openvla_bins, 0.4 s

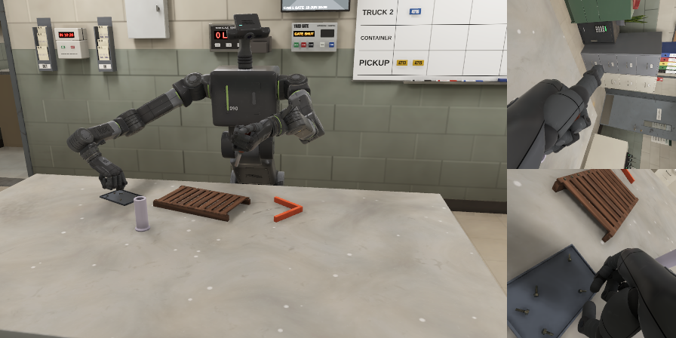R -518 83 1625, 1 95 31, 97 7 -25, 5, tips 18 33 107, 18 61 108, 6 44 74, -10 40 66, -21 39 60. L -78 -118 1220, -96 -25 -16, 11 -81 57, 0, tips 68 -94 80, 22 -40 71, 5 -34 63, -12 -32 62, -28 -42 72. Base. Camera 618, -1 -95 -31

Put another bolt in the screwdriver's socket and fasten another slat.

143 153 131 127 114 125 12 128 128 128 128 128 128 128 128 128 128 128 128 128 128 128 128 128 128 128 128 128 0 128 128 128 128 128 128 128 128 128 128 128 128 128 128 128 128 128 128
